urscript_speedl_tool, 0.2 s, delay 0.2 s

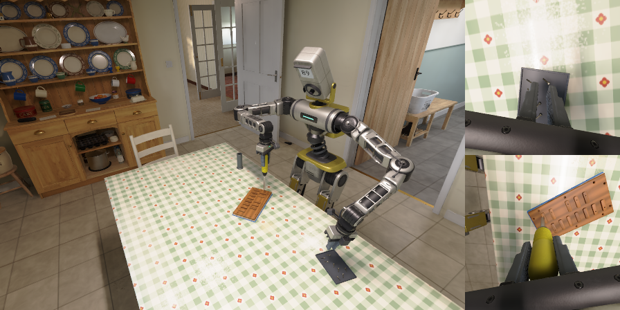R 149 701 1208, 0 100 0, -66 0 -75, 32. L 382 869 765, -20 96 18, 97 17 18, 15. Base. Camera 936, -2 47 88, 100 5 0

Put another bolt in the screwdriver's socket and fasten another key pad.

speedl(in_tool([0.000, 0.000, 0.000, 0.00, 0.00, 0.00]), a=5) # right
rq_move(255) # right
speedl(in_tool([-0.132, 0.066, 0.033, -0.34, -0.28, 0.24]), a=5) # left
rq_move(221) # left
set_base([0.000, 0.000, 0.00])
